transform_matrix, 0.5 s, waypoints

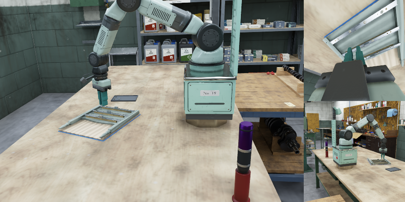R 503 -41 831, 0 0 -100, -77 64 -1, 14. Camera 81 1213 1284, 13 -93 -33, -99 -12 -5
matrix: -0.641 -0.767 0.005 0.503 -0.767 0.641 -0.003 -0.041 -0.001 -0.006 -1.000 0.831; gripper: 0.014

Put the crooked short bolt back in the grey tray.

matrix: -0.066 -0.998 0.000 0.461 -0.998 0.066 -0.001 -0.045 0.001 0.000 -1.000 0.833
